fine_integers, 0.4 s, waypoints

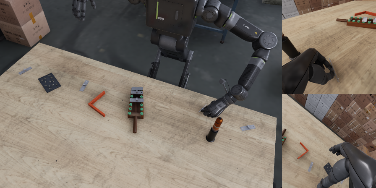R 353 -338 473, 0 0 -100, 100 0 0, 96, tips 15 -12 123, 21 106 124, 4 106 125, -13 107 122, -28 104 102. L 348 357 17, -18 -47 -87, -94 34 1, 0, tips 15 -36 124, 16 -55 126, 7 -44 74, -10 -40 66, -21 -39 59. Base. Camera 1194 317 1083, -58 -25 -77, -40 92 1
35315,-33814,47302,-22206,-22198,-8,9600,1497,-1195,12309,2111,10564,12424,395,10617,12530,-1254,10667,12163,-2815,10435,10223,34762,35698,1707,15365,-21964,4052,0,1504,-3561,12431,1614,-5539,12565,652,-4386,7392,-984,-3997,6577,-2124,-3941,5923,0,0,0

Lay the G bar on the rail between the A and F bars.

35332,-33789,47303,-22208,-22201,30,9600,1493,-1193,12310,2113,10562,12425,393,10616,12531,-1256,10666,12164,-2816,10434,10224,34742,35670,1787,15665,-22394,3667,0,1601,-4152,12210,1692,-4887,12331,654,-4393,6842,-982,-4000,6070,-2125,-3942,5592,1,-7,0
